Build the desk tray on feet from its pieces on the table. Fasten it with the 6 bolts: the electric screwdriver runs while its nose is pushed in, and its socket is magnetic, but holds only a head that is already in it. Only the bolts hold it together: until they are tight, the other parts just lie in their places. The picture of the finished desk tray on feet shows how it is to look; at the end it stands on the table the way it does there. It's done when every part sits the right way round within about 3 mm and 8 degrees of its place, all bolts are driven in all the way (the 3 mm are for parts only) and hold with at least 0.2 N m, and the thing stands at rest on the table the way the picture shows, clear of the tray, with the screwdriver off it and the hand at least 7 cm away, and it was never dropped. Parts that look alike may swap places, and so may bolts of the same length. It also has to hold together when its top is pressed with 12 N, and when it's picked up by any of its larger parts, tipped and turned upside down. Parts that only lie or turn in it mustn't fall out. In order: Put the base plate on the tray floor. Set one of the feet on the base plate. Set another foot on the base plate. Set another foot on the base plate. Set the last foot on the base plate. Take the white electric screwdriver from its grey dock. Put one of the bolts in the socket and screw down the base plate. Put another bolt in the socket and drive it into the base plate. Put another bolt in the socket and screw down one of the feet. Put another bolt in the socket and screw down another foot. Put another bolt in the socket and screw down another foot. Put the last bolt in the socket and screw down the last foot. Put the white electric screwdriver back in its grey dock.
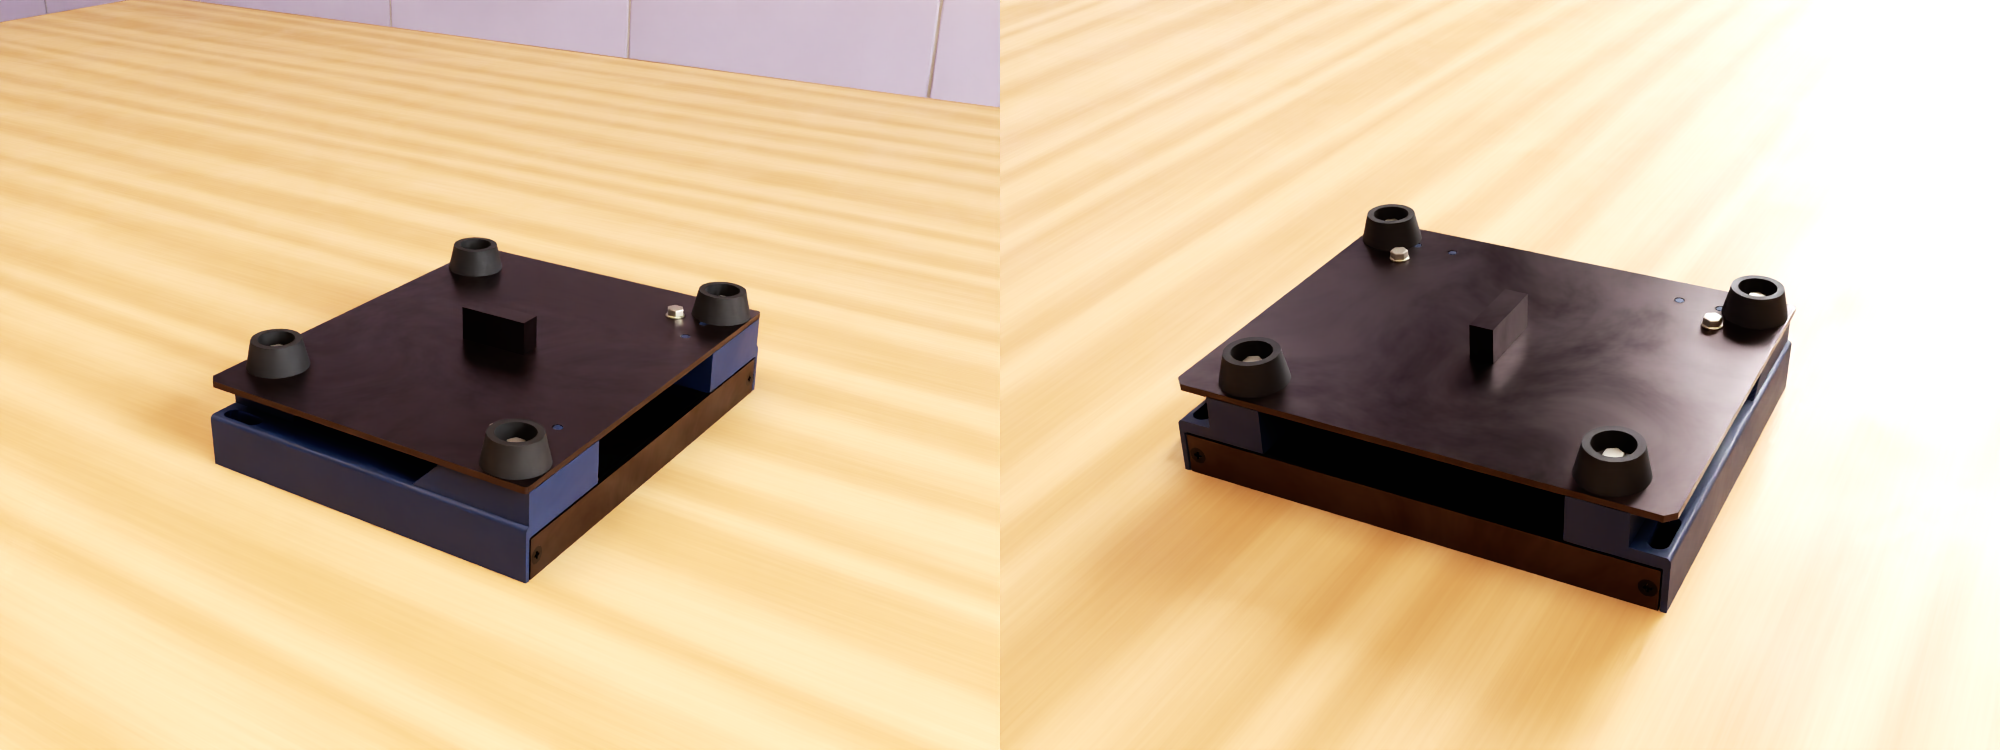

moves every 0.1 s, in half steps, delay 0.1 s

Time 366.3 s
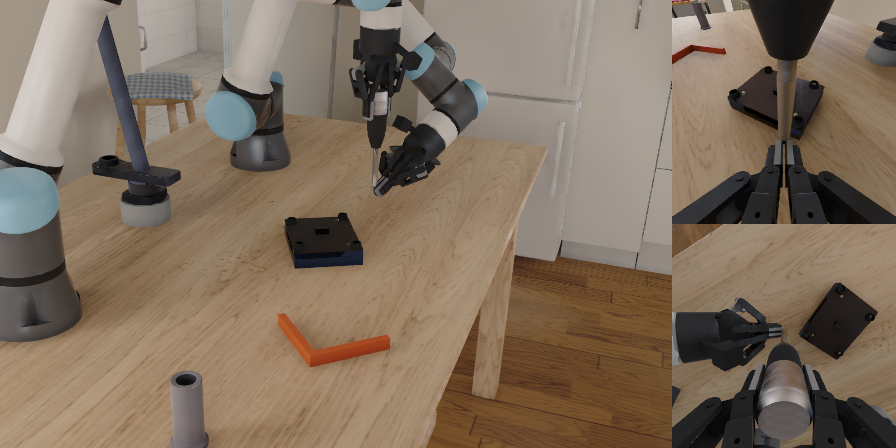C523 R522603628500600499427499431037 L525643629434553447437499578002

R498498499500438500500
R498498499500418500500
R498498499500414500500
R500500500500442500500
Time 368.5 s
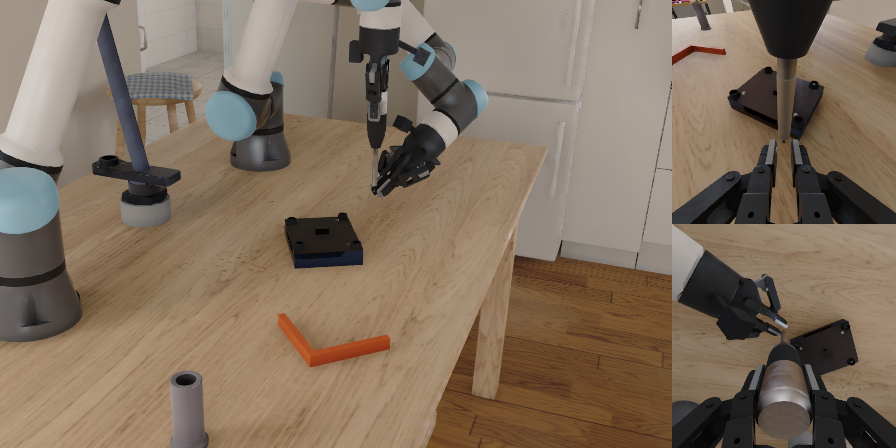C523 R522603628500600499479499402037 L525643629434552447437499578014

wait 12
R500496500 L500498500
R497492497 L506496505
R492490491500498500500 L514494512500500497496
R490490478501492498500 L519490527497500492500
R491492465500486500500 L524490545493500483500
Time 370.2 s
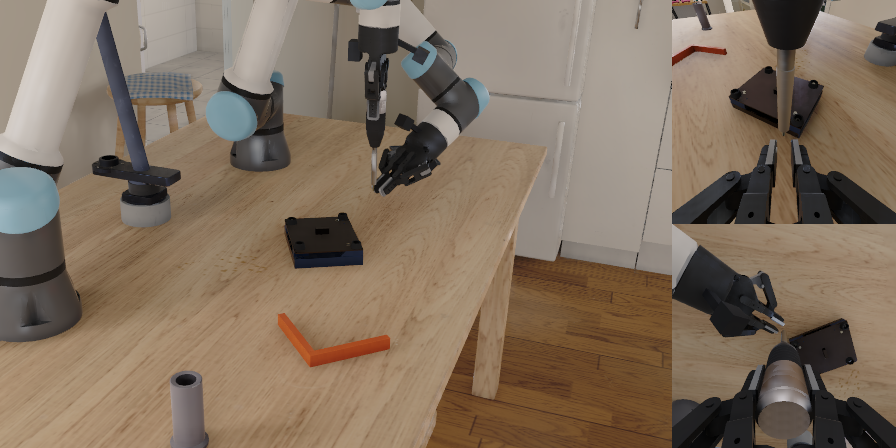C523 R521602627500600499479499402037 L527642631434553446437500578014

R487498448500478500500 L527492566491502474500
R485504439500470500500 L527496579488504465500
R487506430500466500500 L527500587489504458500
R486508424499464502500 L527502593491506455500
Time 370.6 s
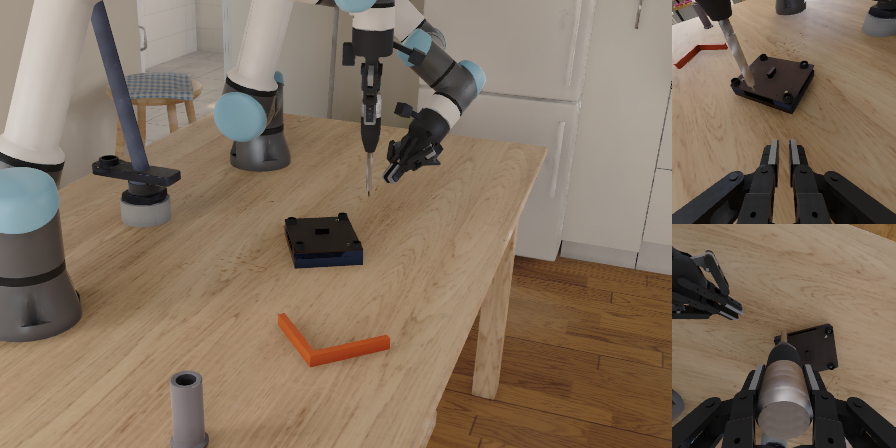C523 R518602616501600500496500400037 L532640644444560443439517578010

R486510424499464502500 L526502595494506455500
R488512426499464502500 L525502596500506455500
R490514433499466502500 L525502596503508454500
R489516443500470500500 L526502595504508456500
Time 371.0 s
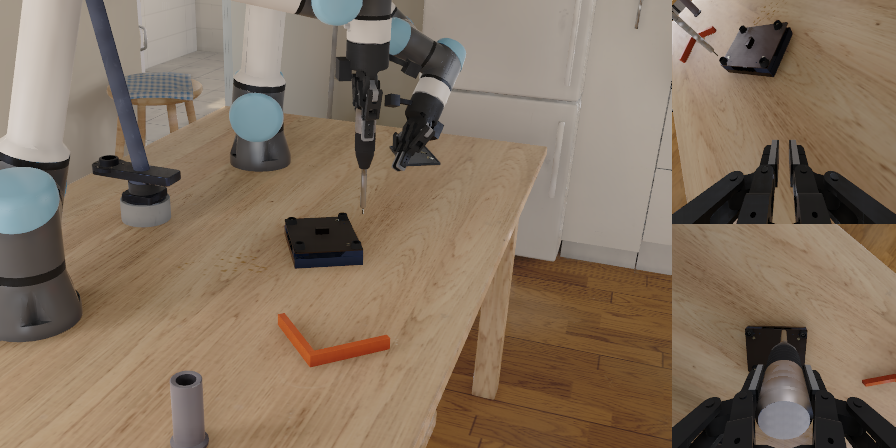C523 R515605599500600500524500403037 L538641665464572441452540578010

R492518458498478499500 L526504595508508457500
R495518472497486500500 L526508595513510458500
R498516487 L528508596516510461500
R501512496500498500500 L528504596517508462500
